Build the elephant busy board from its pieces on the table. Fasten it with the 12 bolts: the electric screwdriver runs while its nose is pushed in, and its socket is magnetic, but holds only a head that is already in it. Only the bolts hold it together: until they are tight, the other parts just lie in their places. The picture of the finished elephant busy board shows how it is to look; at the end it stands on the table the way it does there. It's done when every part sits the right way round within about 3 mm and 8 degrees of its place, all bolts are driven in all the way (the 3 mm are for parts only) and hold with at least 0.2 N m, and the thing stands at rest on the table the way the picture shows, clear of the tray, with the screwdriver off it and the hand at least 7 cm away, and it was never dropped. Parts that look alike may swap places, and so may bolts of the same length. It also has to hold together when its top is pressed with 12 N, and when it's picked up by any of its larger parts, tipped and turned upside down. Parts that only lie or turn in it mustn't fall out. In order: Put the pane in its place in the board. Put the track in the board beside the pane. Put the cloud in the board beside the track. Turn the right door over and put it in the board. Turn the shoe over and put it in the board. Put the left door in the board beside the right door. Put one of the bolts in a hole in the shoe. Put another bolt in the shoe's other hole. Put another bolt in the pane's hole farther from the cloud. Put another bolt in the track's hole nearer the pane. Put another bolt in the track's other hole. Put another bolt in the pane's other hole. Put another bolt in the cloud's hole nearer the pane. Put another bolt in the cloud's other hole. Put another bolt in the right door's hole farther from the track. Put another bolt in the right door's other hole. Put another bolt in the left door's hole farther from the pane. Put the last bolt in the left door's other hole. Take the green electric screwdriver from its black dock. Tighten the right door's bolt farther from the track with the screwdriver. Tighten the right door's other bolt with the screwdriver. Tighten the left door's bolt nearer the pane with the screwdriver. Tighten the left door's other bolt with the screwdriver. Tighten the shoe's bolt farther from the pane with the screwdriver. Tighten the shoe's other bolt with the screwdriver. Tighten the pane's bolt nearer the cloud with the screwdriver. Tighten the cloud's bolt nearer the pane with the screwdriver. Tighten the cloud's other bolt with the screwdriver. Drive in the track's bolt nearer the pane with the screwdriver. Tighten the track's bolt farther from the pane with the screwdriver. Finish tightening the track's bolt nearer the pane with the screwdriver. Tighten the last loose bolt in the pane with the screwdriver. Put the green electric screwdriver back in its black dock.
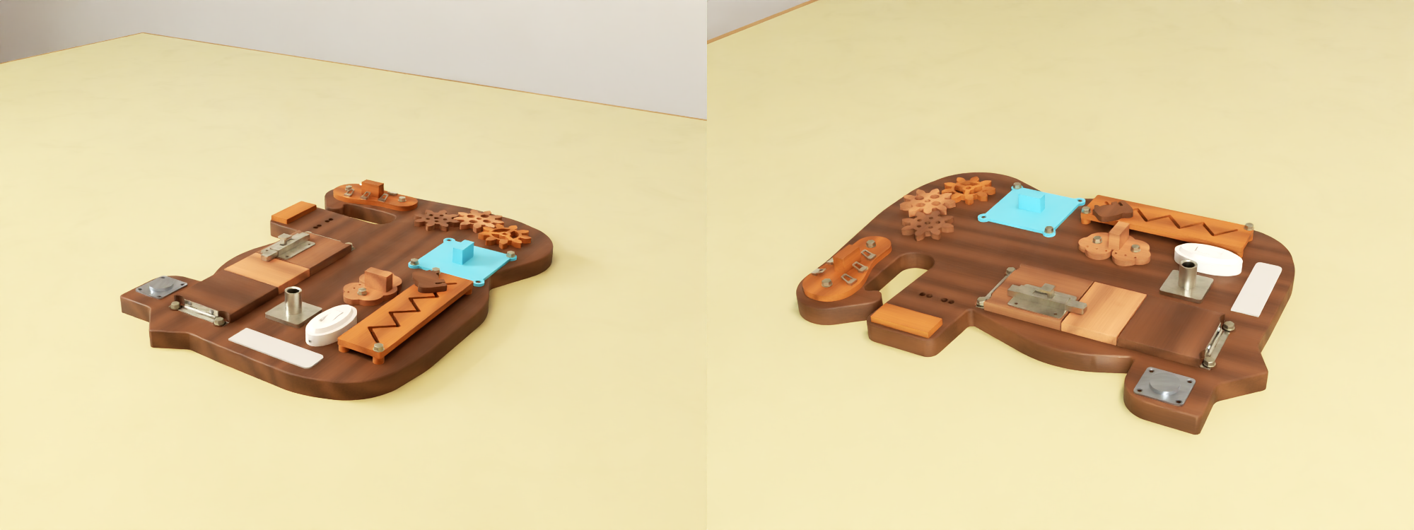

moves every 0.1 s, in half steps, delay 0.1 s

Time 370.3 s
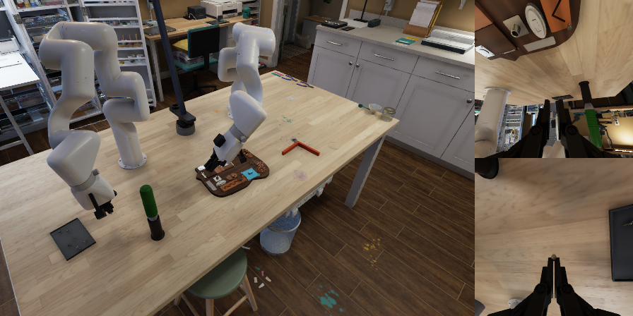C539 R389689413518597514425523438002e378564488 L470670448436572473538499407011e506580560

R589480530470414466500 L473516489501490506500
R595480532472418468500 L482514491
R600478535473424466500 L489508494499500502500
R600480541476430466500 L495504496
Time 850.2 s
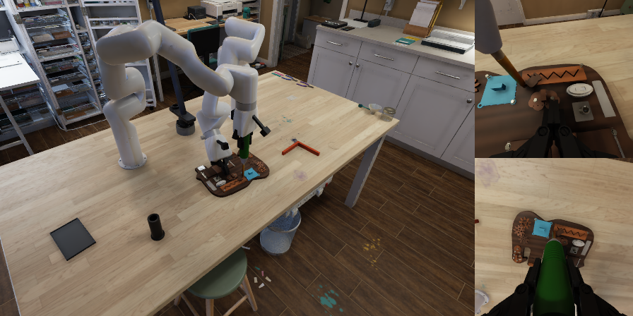C539 R505656468501600499436500423037e402568486 L487697472538564433413500451000e498577564

hold
hold
R500502500
R500496500
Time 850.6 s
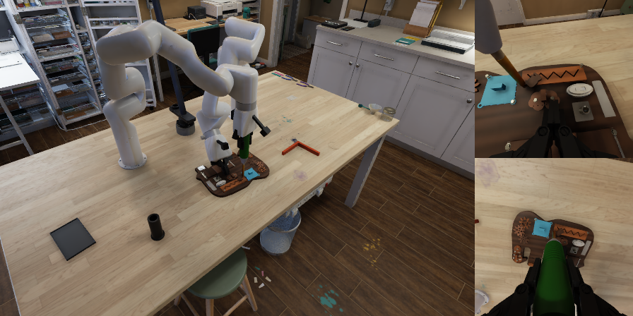C539 R505655468501600499436500423037e402568486 L487697472538564433413500451000e498577564

R500490500
R500486500
R500482500
hold
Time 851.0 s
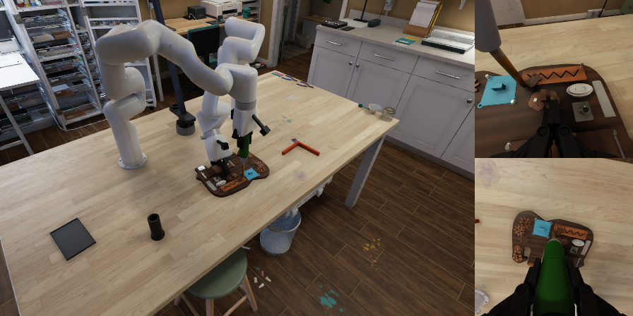C539 R505654468501600499436500423037e401568487 L487697472538564433413500451000e498577564

R502492501
hold
hold
hold
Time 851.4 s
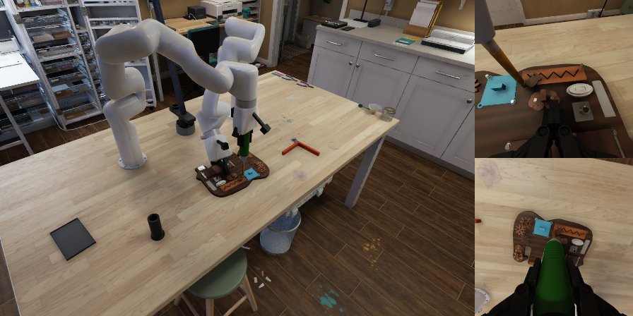C539 R505653468501600498436500423037e401568487 L487697472538564433413500451000e498577564

hold
hold
hold
hold
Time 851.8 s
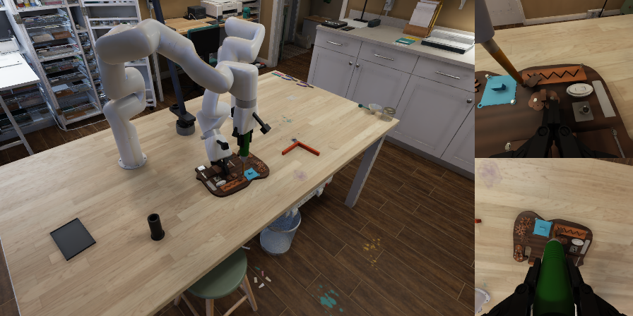C539 R505653468501600498436500423037e401568487 L487697472538564433413500451000e498577564

hold
hold
hold
hold
